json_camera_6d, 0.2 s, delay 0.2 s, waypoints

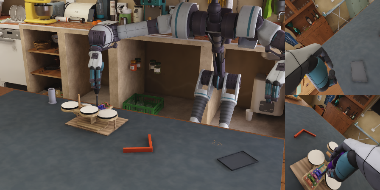R -236 -57 1733, -1 95 31, -11 31 -94, 25, tips 22 36 153, 33 80 155, 9 82 154. L 516 29 1327, 0 93 36, 59 -29 75, 0, tips 24 -44 134, 27 -72 135, 9 -54 93. Base. Camera 1547, 0 -93 -37
{"right": {"position": [-0.236, -0.057, 1.733], "rotation": [0.994, 0.045, -0.097, -0.106, 0.311, -0.944], "gripper": 0.025, "thumb": [0.022, 0.036, 0.153], "index": [0.033, 0.080, 0.155], "middle": [0.009, 0.082, 0.154]}, "left": {"position": [0.516, 0.029, 1.327], "rotation": [-0.810, -0.217, 0.545, 0.587, -0.293, 0.755], "gripper": 0.000, "thumb": [0.024, -0.044, 0.134], "index": [0.027, -0.072, 0.135], "middle": [0.009, -0.054, 0.093]}, "base": [0.000, 0.000, 0.000]}

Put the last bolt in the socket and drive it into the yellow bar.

{"right": {"position": [-0.239, -0.057, 1.734], "rotation": [0.994, 0.048, -0.096, -0.106, 0.316, -0.943], "gripper": 0.010, "thumb": [0.023, 0.060, 0.145], "index": [0.032, 0.071, 0.152], "middle": [0.009, 0.066, 0.148]}, "left": {"position": [0.515, 0.030, 1.327], "rotation": [-0.806, -0.213, 0.553, 0.592, -0.288, 0.753], "gripper": 0.000, "thumb": [0.025, -0.044, 0.133], "index": [0.027, -0.072, 0.135], "middle": [0.009, -0.054, 0.093]}, "base": [0.001, 0.000, 0.000]}
